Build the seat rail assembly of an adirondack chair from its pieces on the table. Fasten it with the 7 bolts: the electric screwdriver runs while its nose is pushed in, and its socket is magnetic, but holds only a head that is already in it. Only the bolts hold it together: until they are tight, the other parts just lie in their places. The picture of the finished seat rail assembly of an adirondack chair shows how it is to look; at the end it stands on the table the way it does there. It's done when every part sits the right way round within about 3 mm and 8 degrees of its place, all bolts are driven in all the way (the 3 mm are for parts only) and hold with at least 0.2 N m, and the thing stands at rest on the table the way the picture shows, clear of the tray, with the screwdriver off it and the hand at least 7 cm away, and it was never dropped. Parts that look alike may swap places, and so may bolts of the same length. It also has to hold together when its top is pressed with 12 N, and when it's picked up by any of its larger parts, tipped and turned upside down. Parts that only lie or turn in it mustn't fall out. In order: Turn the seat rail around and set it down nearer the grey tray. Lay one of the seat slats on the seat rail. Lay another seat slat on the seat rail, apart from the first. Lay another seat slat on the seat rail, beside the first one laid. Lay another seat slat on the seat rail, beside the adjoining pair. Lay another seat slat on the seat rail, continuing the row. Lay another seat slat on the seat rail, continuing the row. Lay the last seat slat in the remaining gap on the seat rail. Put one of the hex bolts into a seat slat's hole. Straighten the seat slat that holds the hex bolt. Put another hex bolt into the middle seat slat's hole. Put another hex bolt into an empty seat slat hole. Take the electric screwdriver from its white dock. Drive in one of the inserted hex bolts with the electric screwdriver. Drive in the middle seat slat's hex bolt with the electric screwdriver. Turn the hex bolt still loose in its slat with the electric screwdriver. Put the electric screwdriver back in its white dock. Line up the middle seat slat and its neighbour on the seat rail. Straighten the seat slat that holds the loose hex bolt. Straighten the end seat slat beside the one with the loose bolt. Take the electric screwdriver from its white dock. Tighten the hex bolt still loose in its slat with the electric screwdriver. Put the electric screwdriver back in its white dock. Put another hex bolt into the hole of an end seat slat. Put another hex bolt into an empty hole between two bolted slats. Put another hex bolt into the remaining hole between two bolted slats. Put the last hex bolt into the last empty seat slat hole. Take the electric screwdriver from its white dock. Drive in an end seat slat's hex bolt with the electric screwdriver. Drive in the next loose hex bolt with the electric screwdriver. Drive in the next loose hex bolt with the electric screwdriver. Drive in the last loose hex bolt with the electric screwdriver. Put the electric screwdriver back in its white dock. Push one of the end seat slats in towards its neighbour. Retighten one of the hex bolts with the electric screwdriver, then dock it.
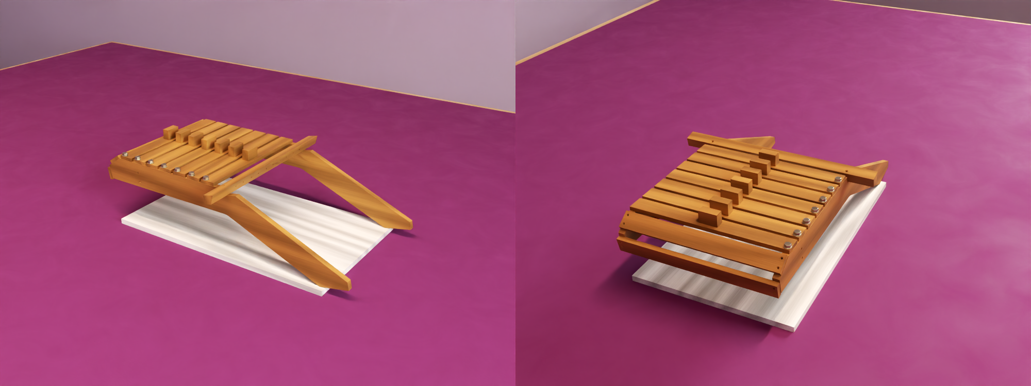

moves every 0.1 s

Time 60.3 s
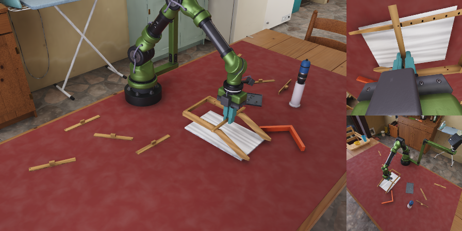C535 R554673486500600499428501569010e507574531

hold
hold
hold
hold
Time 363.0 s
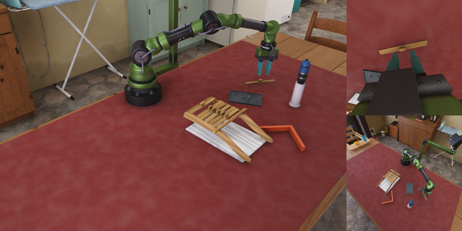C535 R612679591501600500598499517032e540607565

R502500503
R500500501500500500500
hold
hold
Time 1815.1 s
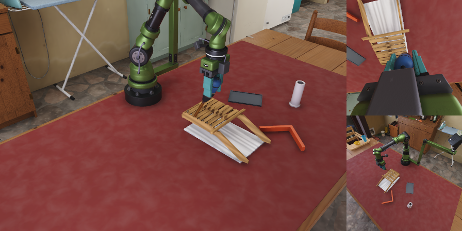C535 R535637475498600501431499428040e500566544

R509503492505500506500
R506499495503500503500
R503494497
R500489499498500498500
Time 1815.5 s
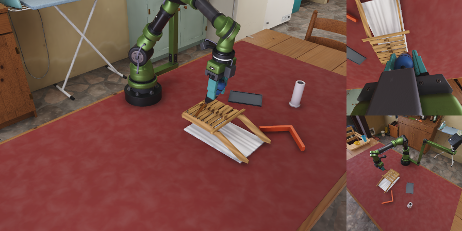C535 R537636473494600504431499428040e507571539

R495485505494500495500
R487484513490500490500
R481485519488500487500
R478488522488501487500
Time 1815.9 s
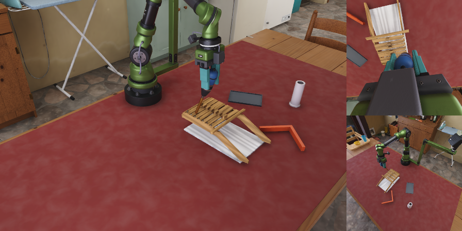C535 R531630479509599489430498428040e489562549

R478493523489500489500
R478495522490500489500e411499501
R478496523491500489500
R478498522492500491500
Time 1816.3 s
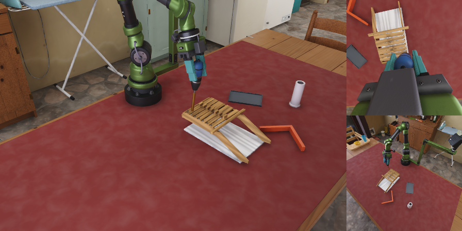C535 R522629489525593474430499428040e452560551

R485501515495500495500
R491502507
hold
R499500501500500500500
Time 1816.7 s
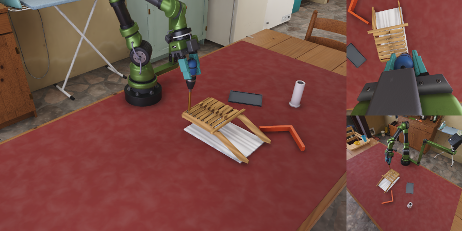C535 R519630492528592471430498428040e442563554

hold
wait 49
R500499501
R500499503498500500500
R500499506497500501500
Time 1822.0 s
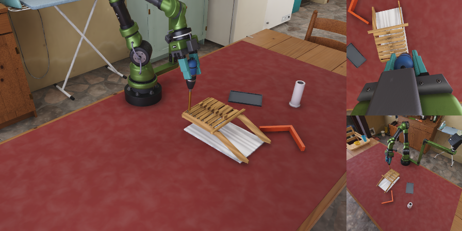C535 R519630492528591470430498428040e441563554

R500500508495500502500
R500501510495500502500
R500501511495500502500
R500501509495500501500
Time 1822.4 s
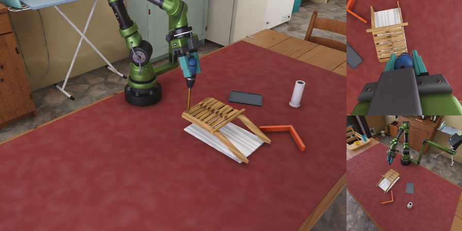C535 R519630496525590463430490429040e439564557

R500500507496500501500
R499500504
hold
hold
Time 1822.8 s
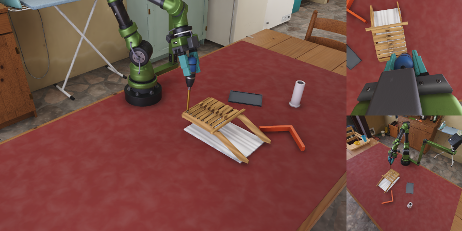C535 R519630498524589460431487429040e438564558

hold
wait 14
R501499500
R501498498
hold
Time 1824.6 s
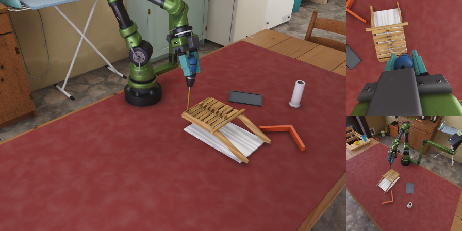C535 R519630498524589460431487429040e439564558

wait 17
R500499499
hold
R500500499
hold
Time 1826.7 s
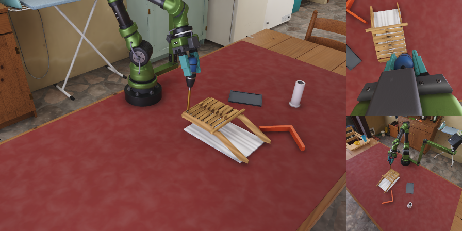C535 R519630497524589460431487429040e439564558

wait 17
R500500500
R499501500
R500501500
R500501500
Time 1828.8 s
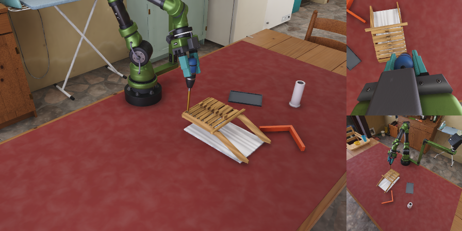C535 R519631497524589460431487429040e439564558

hold
R499500500
R500501500
R500502499
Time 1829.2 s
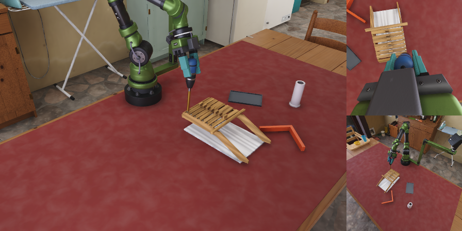C535 R519631497524588460431488429040e439564558

hold
R500502498
R499502496501500500500
R498501495503500499500
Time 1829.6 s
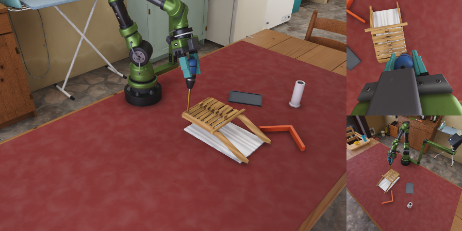C535 R519631496524589461430488429040e440564557

R497501494504500498500
R497501494504500498500
R497502493504500498500
R497502493504500499500
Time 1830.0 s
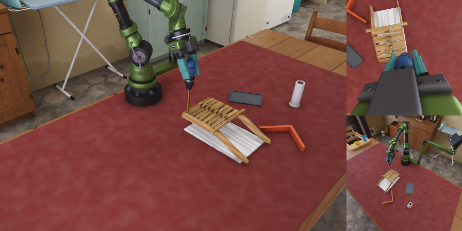C535 R518631494527590467430495428040e439564556

R497502494504500499500
R497502496503500499500
hold
R500502499
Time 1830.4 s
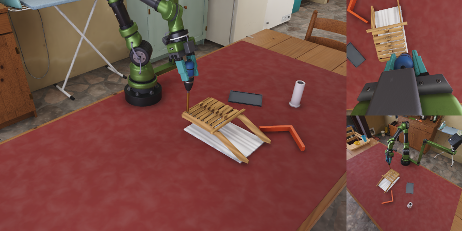C535 R517631492529591471430499428040e440564555

hold
hold
hold
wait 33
R500501500500500501500
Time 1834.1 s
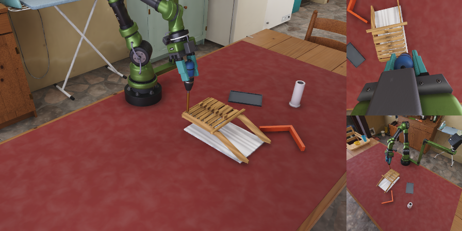C535 R517631492529591471430499428040e440564554

R500501496502500501500
R501501493504500501500
R501502491506500502500
R501502491506500502500
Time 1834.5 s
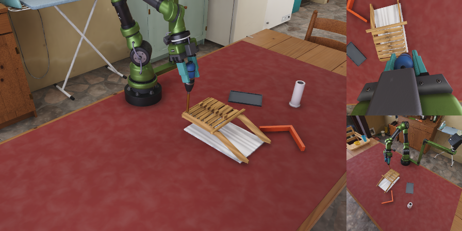C535 R518631489527594478430503429040e444562552

R501502491506500501500
R501502493505500501500
R500502496
hold
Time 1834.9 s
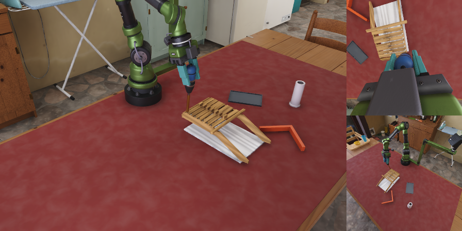C535 R518632487526595484430508429040e450561550

R500502499
R500502499499500501500
hold
hold
R499501502498500500500
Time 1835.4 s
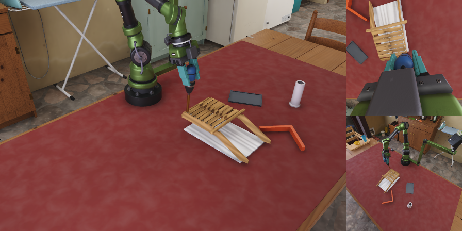C535 R518632486526595484430508429040e450561550

R499500504496500500500
R499500506495500500500
R499500507494500500500
R498500508494500499500
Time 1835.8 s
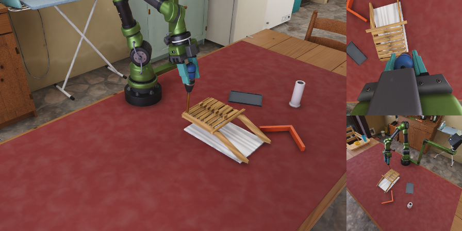C535 R518631488527594480430504429040e446562552

R498500509494500499500
R498500508495500499500
R499500506496500500500
hold
